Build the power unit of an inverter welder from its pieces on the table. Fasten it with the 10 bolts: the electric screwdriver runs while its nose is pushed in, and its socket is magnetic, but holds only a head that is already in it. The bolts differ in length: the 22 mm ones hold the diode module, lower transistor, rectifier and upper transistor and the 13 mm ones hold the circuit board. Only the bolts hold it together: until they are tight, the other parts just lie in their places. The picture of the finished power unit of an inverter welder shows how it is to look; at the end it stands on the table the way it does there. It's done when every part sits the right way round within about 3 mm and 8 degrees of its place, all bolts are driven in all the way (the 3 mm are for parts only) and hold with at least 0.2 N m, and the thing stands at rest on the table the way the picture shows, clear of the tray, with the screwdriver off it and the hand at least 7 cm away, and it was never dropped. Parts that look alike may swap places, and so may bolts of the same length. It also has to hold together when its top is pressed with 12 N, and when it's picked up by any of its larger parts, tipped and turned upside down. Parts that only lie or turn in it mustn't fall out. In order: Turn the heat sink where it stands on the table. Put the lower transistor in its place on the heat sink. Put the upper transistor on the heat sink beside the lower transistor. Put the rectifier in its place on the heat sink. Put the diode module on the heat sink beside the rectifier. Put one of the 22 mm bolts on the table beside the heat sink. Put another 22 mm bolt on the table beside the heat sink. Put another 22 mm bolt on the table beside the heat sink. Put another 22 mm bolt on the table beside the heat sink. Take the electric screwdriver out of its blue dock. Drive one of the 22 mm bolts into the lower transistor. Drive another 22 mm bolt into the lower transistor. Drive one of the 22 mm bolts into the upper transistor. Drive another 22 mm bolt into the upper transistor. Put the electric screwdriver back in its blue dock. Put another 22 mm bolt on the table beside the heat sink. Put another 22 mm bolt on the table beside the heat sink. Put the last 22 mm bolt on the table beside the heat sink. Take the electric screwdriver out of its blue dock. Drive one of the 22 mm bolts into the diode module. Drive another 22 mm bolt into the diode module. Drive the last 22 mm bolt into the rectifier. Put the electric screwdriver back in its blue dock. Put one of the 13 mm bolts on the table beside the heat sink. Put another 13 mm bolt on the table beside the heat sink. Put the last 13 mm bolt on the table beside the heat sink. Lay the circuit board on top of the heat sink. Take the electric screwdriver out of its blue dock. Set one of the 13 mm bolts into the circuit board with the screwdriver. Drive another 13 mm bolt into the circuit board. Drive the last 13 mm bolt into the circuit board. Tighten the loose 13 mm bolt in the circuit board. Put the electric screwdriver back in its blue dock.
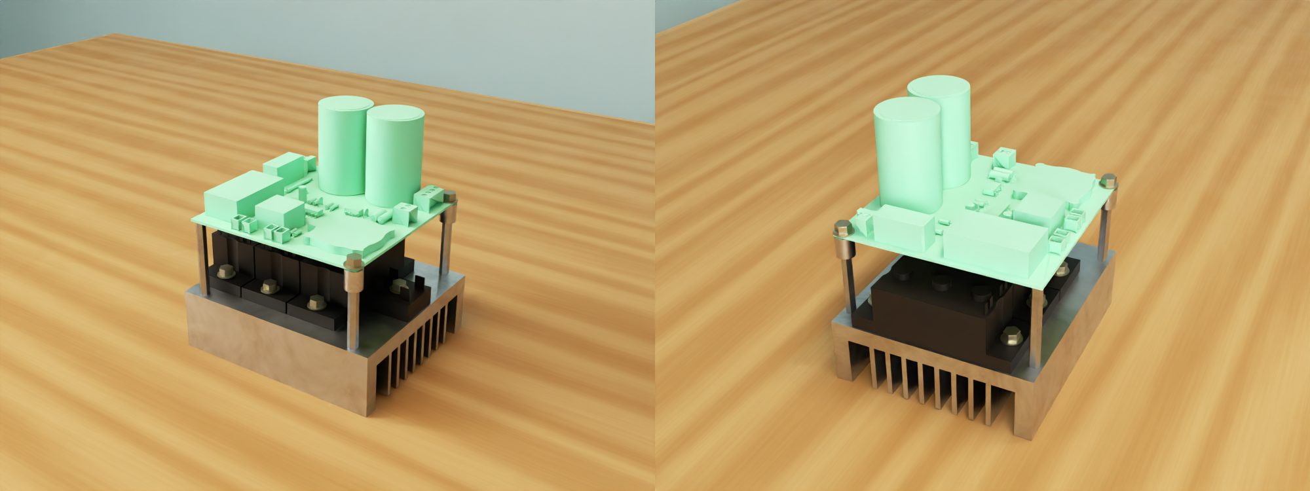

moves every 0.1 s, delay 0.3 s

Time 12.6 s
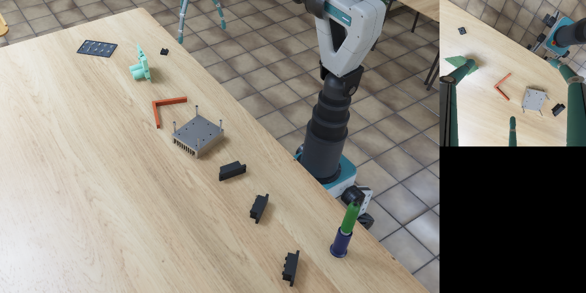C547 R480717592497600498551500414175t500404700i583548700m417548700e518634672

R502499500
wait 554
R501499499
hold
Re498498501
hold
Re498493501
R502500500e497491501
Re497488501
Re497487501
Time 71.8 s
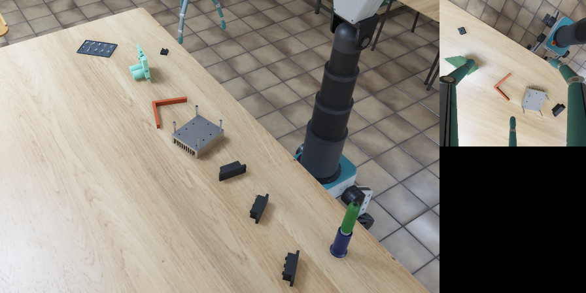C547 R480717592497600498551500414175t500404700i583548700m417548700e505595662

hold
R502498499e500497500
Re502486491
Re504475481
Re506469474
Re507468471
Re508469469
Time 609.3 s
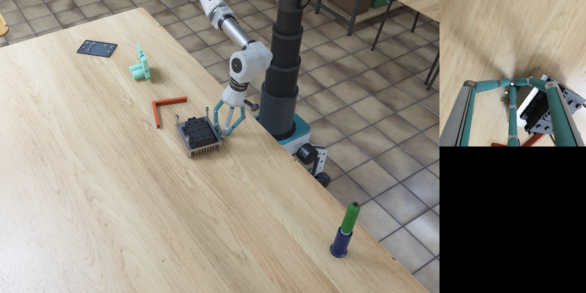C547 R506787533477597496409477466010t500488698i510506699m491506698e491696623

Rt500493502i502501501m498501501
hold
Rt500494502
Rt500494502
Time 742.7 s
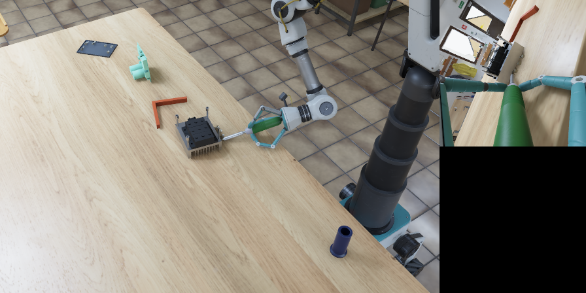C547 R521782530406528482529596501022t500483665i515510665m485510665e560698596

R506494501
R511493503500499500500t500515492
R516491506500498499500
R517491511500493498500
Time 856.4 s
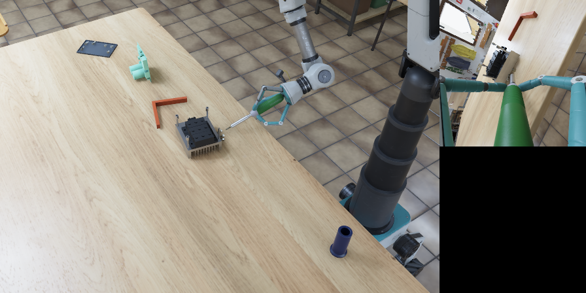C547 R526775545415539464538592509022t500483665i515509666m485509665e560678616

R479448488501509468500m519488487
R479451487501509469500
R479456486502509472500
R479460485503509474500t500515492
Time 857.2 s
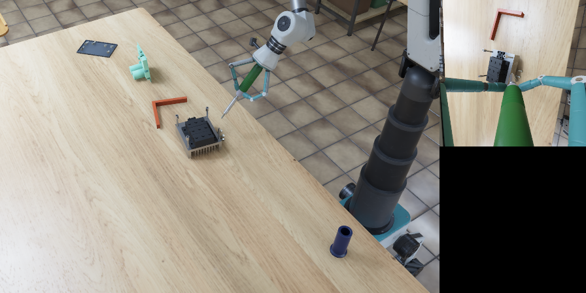C547 R514751541449584480585552500022t500483665i515509666m485509665e562645631

R455488460505508482500m519489487
R452491457505508483500e454511440
R452493456505507484500
R453493458505506486500
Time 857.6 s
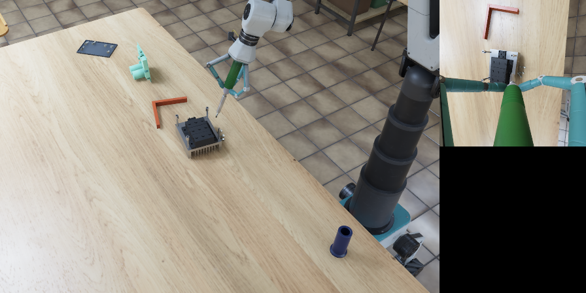C547 R503745533471595488596528493022t500483665i515509666m486509665e553646622

R460494464505505488500
R468495471504505491500
R478495480503503494500
R487496487501502497500
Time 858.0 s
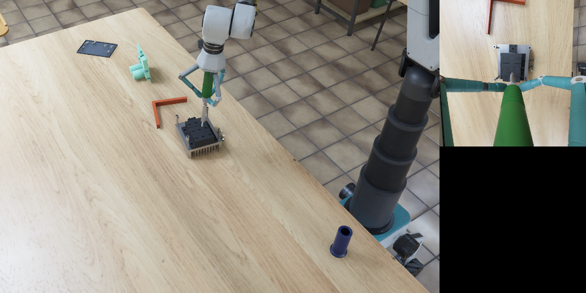C547 R488744520490599495599510486022t500483665i515509666m486509665e537650601

R494496494
R499497497500501500500
hold
R501498499
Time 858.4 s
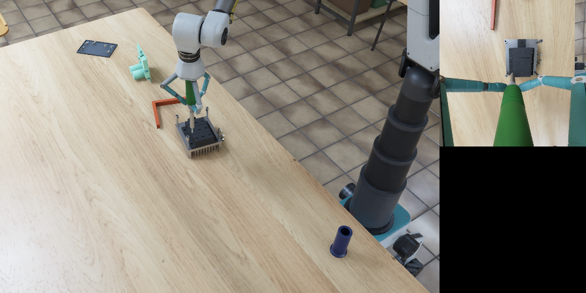C547 R479743513499600499598501482022t500483665i515509666m486509665e531651586

Rm518489488
hold
hold
hold
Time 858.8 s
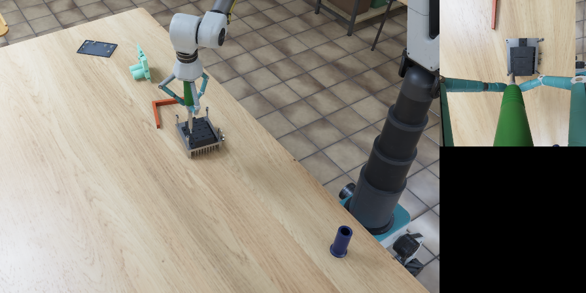C547 R478743512499600499598500481022t500483665i515509666m486509665e531651585

hold
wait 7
Rm518490488
hold
Ri478485482
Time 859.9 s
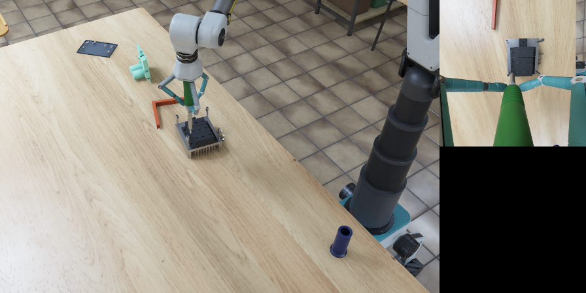C547 R478743512499600499598501481022t500483665i515509666m486509665e531652585

hold
hold
hold
hold
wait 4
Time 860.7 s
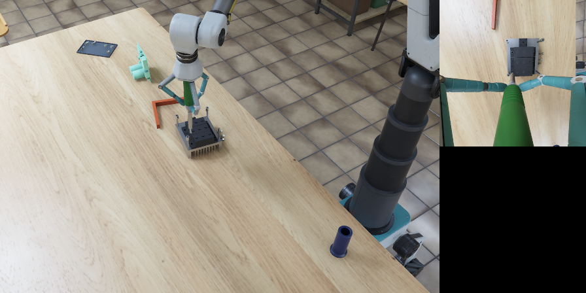C547 R478743512499600499598501481022t500483665i515509666m486509665e531652585

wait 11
Rm518490489
hold
Ri478485483
Ri478486483
hold
Rm517490489
hold
hold
hold
hold
hold
hold
hold
hold
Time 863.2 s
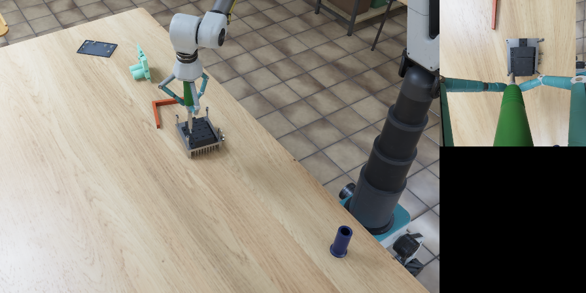C547 R478743512499600499598501481022t500483665i515509666m486509665e531652585

hold
hold
hold
hold
hold
hold
hold
Rt500515491
hold
hold
Ri477485482
hold
hold
Ri478485483
hold
hold
Ri477485482
hold
hold
Ri478485483
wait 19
Rm516490490
hold
Ri477485482
Rt500516491
Ri478485483
hold
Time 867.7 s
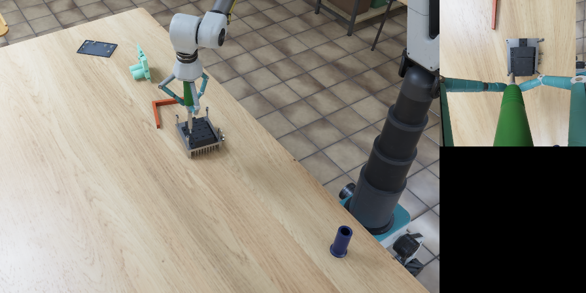C547 R478743512499600499598501481022t500483665i515509666m486509665e531652585

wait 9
R502498500
R502502500
R503507500
R503515499
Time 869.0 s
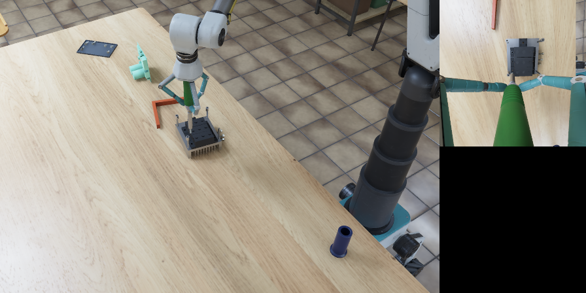C547 R478743512499600499598501481022t500483665i515509666m486509665e531652585

R503520499e500506496
R503521499
R503518499
R503513499
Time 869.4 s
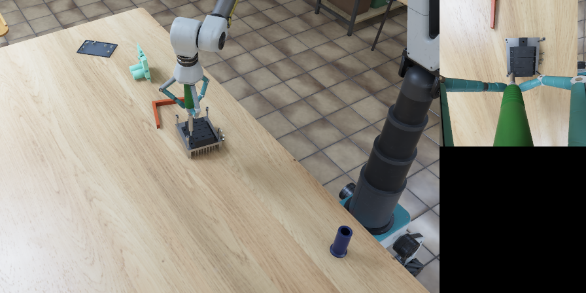C547 R478747512499600499598500481022t500483665i515509666m486509665e531653585

R502507499
R501502499
hold
hold
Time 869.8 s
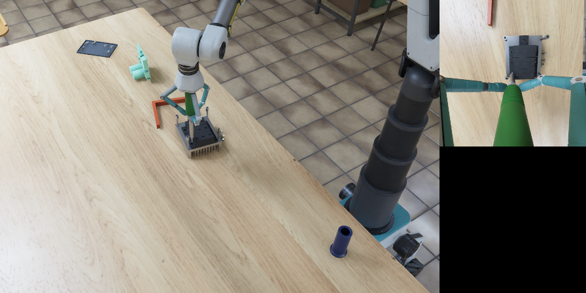C547 R479753512499600499598500481022t500483665i515509666m486509665e531655583

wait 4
Ri479485483
hold
hold
Ri478485483
hold
hold
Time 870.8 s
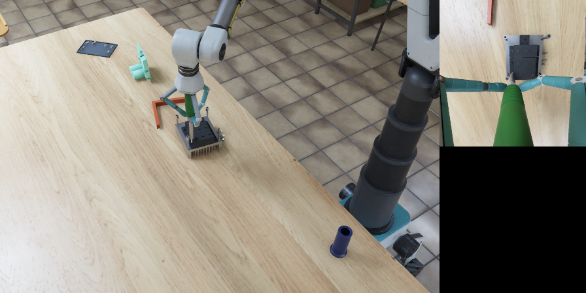C547 R479754512499600499598501481022t500483665i515509666m486509665e531655583

Rm516490491
hold
Ri479485483
hold
Rm515490491
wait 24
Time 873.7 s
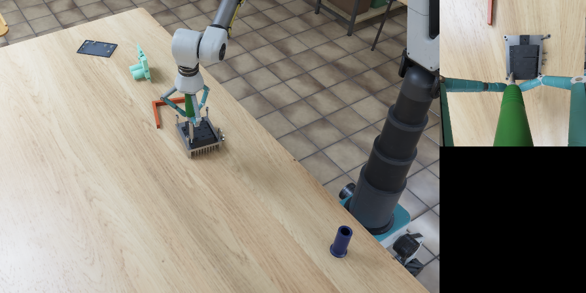C547 R479754512499600499598501481022t500483665i515509666m486509665e531655583

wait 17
Rt500516490
hold
Ri478485483
hold
hold
hold
hold
hold
hold
hold
hold
hold
hold
Rm515491491
hold
hold
hold
hold
hold
hold
hold
hold
hold
hold
hold
hold
Ri479485483
hold
hold
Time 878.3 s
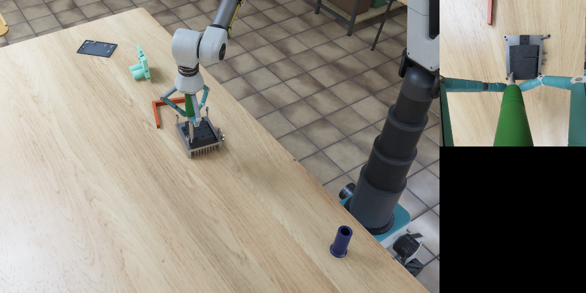C547 R479754512499600499598501481022t500483665i515509666m486509665e531655583

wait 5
R502498500
R502499500
R502500500
R501500500
R501500500
R501500500
R502501500
R502501500
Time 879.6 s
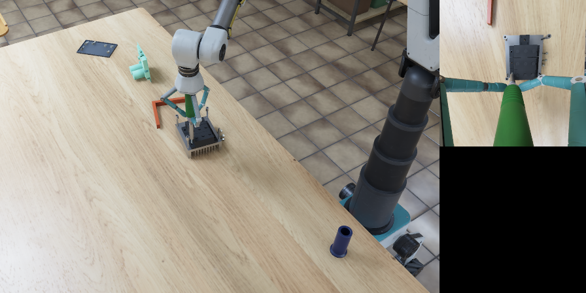C547 R479755512499600499598501481022t500483665i515509666m486509665e531655583

R502501499
hold
hold
hold
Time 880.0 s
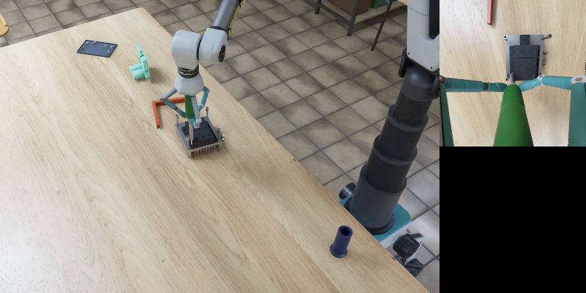C547 R479756512499600499598501481022t500483665i515509666m486509665e531656583

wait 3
R501498500
R501499500
R502501500
R502503500
R502504500
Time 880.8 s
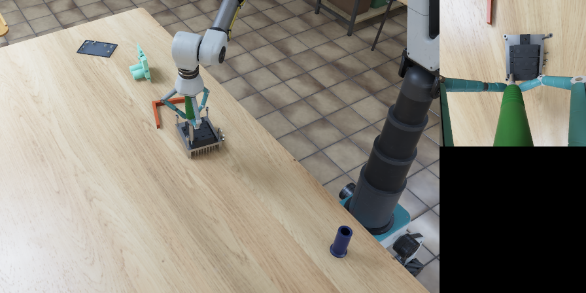C547 R479756511499600499598501481022t500483665i515509666m486509665e531656582

R502504500
R501503500
R501502500
R501501500
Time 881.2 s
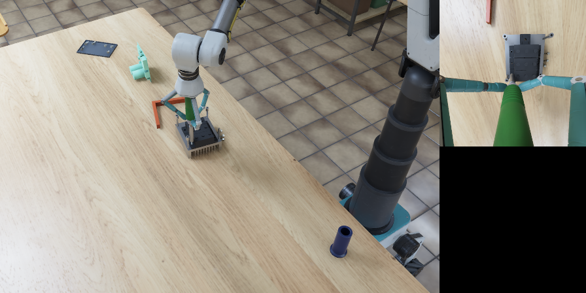C547 R479758512499600499598500481022t500483665i515509666m486509665e531657582

Ri478484482
hold
hold
Ri478484483
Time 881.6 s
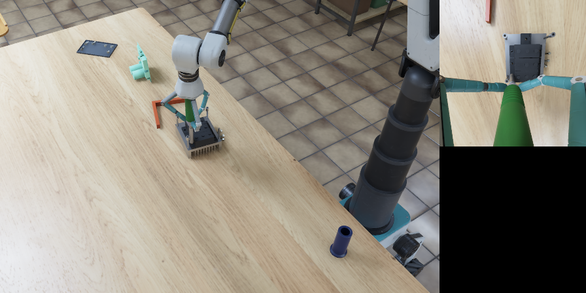C547 R479759512499600499598501481021t500483665i515509665m486509665e531657582

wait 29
Rm515490491
hold
hold
hold
hold
hold
hold
hold
hold
hold
hold
hold
hold
hold
hold
hold
hold
Rt500517490
hold
hold
Ri479485483
Rt500516490
hold
Ri478484483
Ri478484482
hold
Rt500517490i478484483
hold
hold
Ri479484483
hold
hold
hold
hold
hold
hold
hold
hold
hold
hold
hold
hold
hold
hold
hold
R502501500
hold
R502502500500501501500
hold
hold
Rm514490492
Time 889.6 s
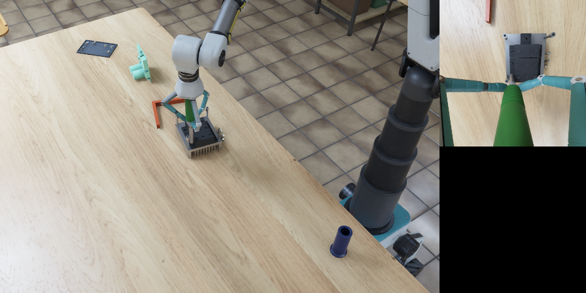C547 R479759512499600499598501481021t500483665i515509665m486509665e531658582

R501502500500501500500
hold
hold
R502502500
R502502500500501500500
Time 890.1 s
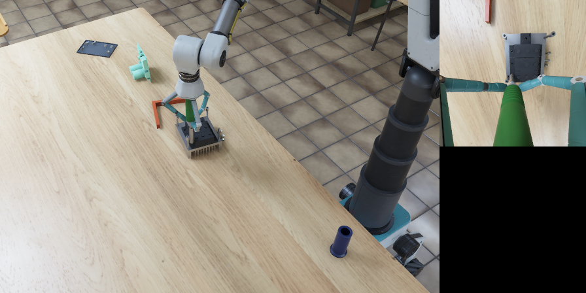C547 R479759512499600499598501480021t500483665i515509665m486509665e531658582

hold
hold
R502502500500501500500
hold
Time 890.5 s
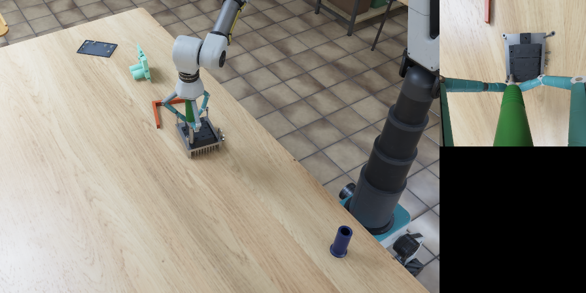C547 R479759512499600499598501480021t500483665i515509665m486509665e531658582

R502502500
R502503500500501500500
hold
hold
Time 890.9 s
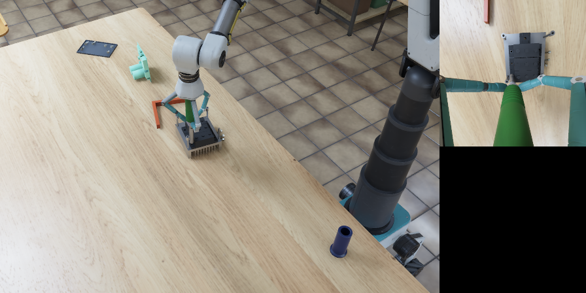C547 R479760512499600499598501479021t500483665i515509665m486509665e531658582

hold
R502502500500501500500
hold
R502502500
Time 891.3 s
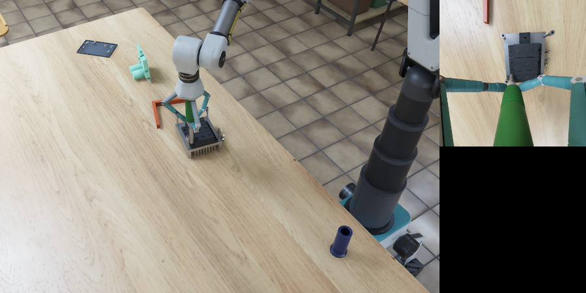C547 R479760512499600499597501478021t500483665i515509665m486509665e531658582

hold
R502503500500501500500
hold
hold
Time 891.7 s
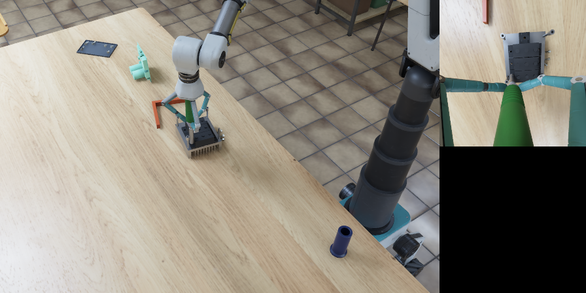C547 R479760512499600499597501477021t500483665i515509665m486509665e531658582

R502502500500501500500
hold
R502502500
R503503500
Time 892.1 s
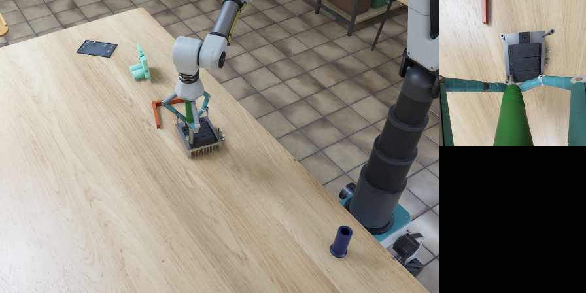C547 R479760512499600499597501476021t500483665i515509665m486509665e531658582

R503503500500501500500
hold
Ri478485483
R503502500500501500500
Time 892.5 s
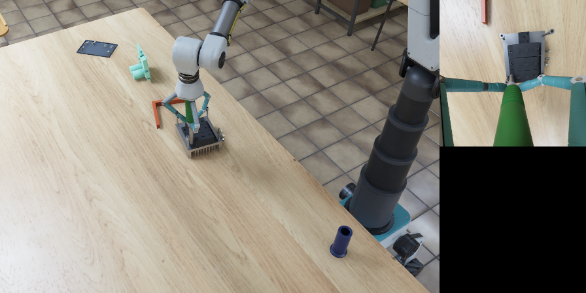C547 R479760512499600499597501475021t500483665i515509665m486509665e531658582

R504502499
hold
R504502499500501500500t500516490
hold
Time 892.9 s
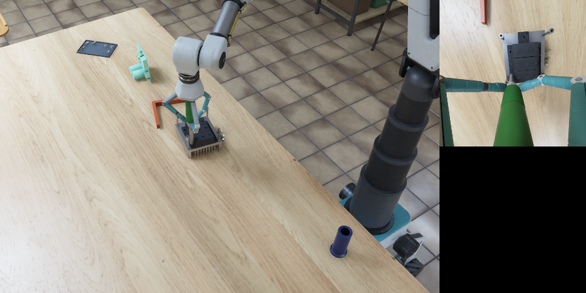C547 R479761512499600499597501474021t500483665i515509665m486509665e531659582

Rt500517490
R503503500i477484482m515490491
R503503500500501500500
Ri478485482
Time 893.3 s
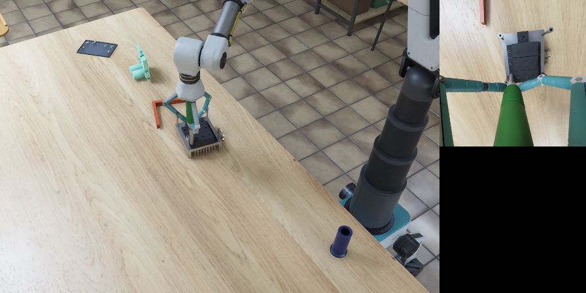C547 R479761512498600499596501473021t500483665i515509665m486509665e531659582

Ri478485483
R503503500t500517489
R503503500500501499500
Ri478484482
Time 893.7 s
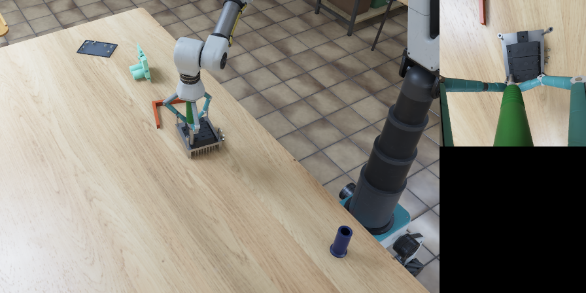C547 R479761512498600499596502473021t500483665i515509665m486509665e531659582

Rt500517490i477484482
R503503500500501500500
Rt500517490i478488485
R502498500500500500500i476493485m511484491
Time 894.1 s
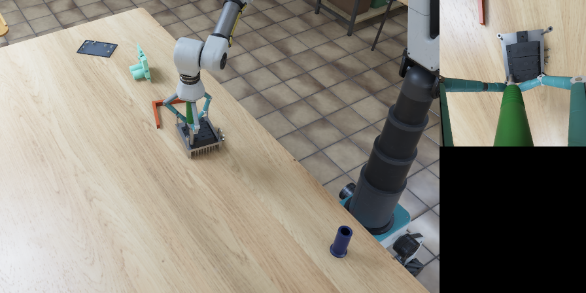C547 R479761512498600499596501472021t500483665i515509665m486509665e531659582

Ri475492484m512484490
R501498499i476489483
Rt500518489
hold
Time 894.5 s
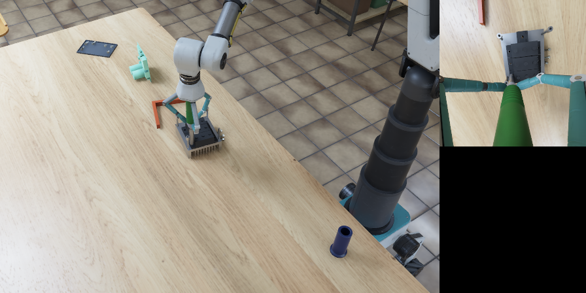C547 R479761512498600499596502472022t500482665i516506665m486510666e531659582

hold
hold
Ri477489483
hold
hold
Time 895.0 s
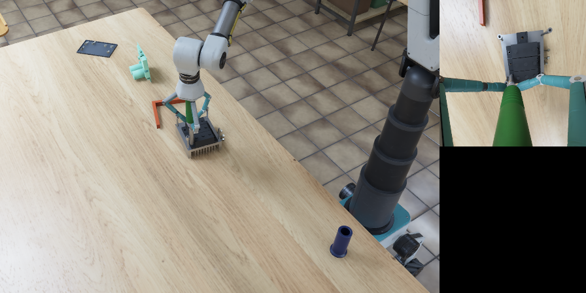C547 R479761512498600499596501472022t500482665i515507665m485510666e531659582

Rm515485489
hold
hold
Ri477490483
Rm516485489
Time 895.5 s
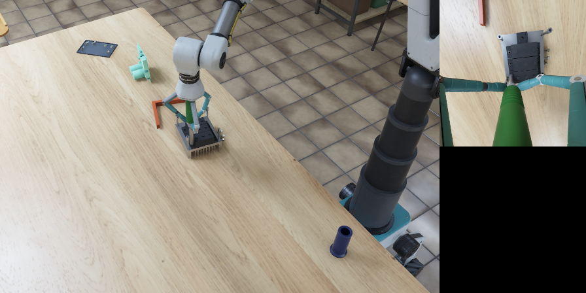C547 R479761512499600499596501472022t500482665i515507665m485510666e531659582

hold
Rm516484489
hold
hold
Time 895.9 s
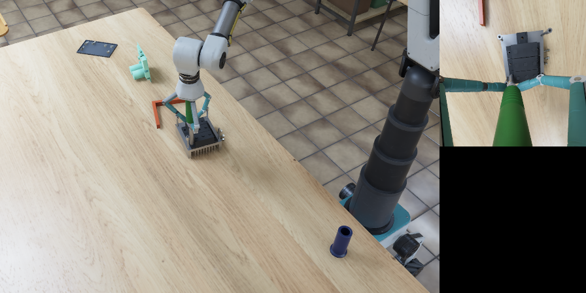C547 R479761512499600499596501472022t500482665i514507665m485510666e531659582

Rt500518490
hold
hold
Rm516484488
hold
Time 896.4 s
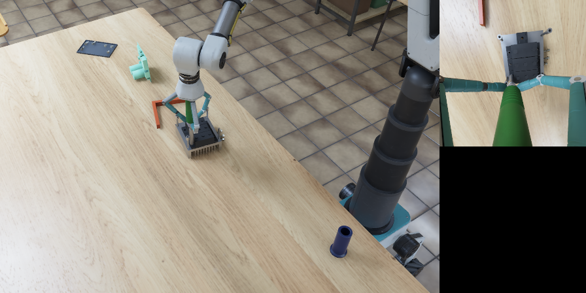C547 R479761512499600499596501472022t500482665i514507665m485510666e531659582

Ri477490484
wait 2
Rm516483488
hold
Ri478490484
hold
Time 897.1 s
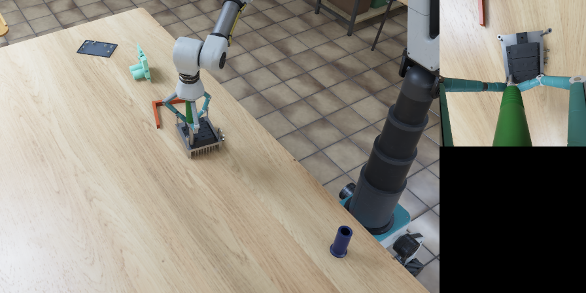C547 R479761512499600500596501472022t500482665i514507665m484509666e531659582

hold
hold
Ri478491484
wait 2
Rm517483487
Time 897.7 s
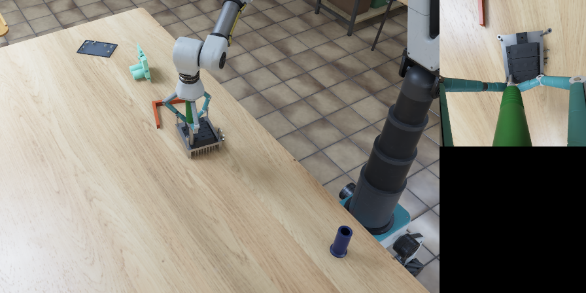C547 R479761512499600500596501472022t500482665i514508665m484509666e531659582

hold
hold
hold
hold
hold
hold
Ri479491485
hold
hold
hold
hold
hold
Rm518483487
hold
hold
hold
Rm518482486
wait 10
Ri479491486
hold
hold
hold
hold
hold
hold
hold
hold
Ri480491486
Rm518481485
hold
hold
Rt500517490
hold
hold
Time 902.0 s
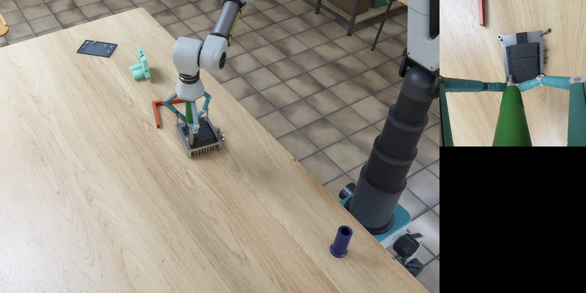C547 R479761512499600500596501472022t500482665i514508665m484509666e531659582

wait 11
R501499497
R501497498
R501493498
R501488498
R501480498m519481484
R501470498
R505466501499499502500
R509467506499498503500
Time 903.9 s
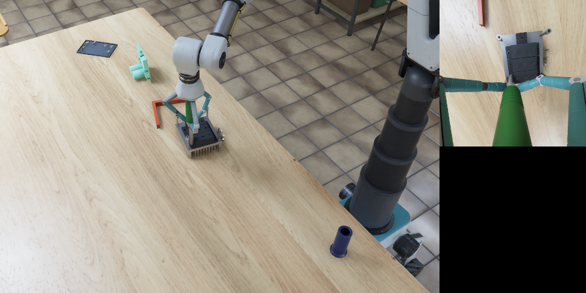C547 R479760512499600500596501472022t500482666i513508666m484508666e531658582

R517470513498497505500m521483484
R525474522497495507500
R535481531497493510500i483490486
R542488537496491512500
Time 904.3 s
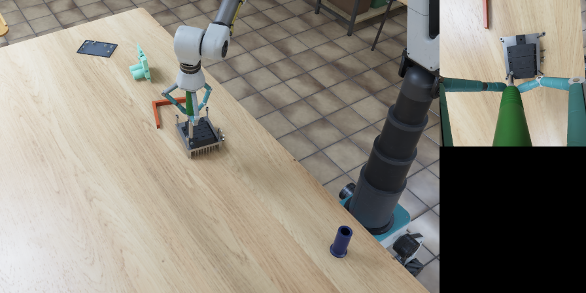C547 R480751512497600499596502473022t500481666i512508666m482507666e532655586

R548495542496490513500
R550498543496490514500
R549502541497490514500
R546507537497491514500
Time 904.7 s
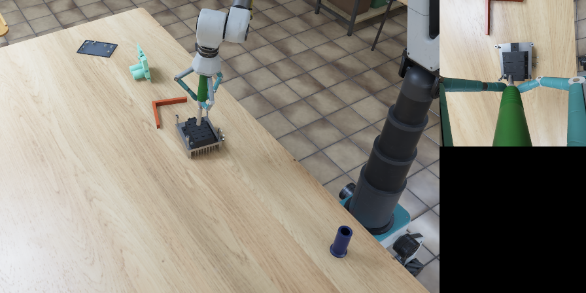C547 R488744521487599495597512480022t500481666i512508666m482507666e539651603

R541514531497491515500m522484484
R536522526497491516500
R532528520497490519500
R530533515497490522500i483489487
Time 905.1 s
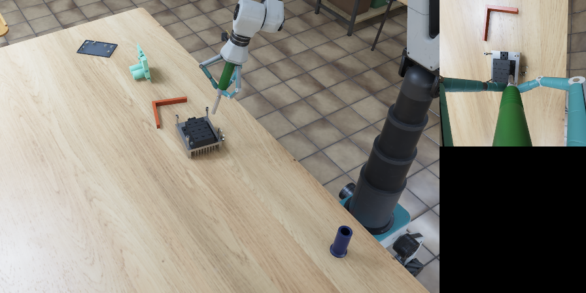C547 R502745535471595489595528490022t500481666i512508666m482507666e553646622

R530535511496489524500
R530536509496489527500
R530536509496489529500m522485484
R530537509497489531500e493543483
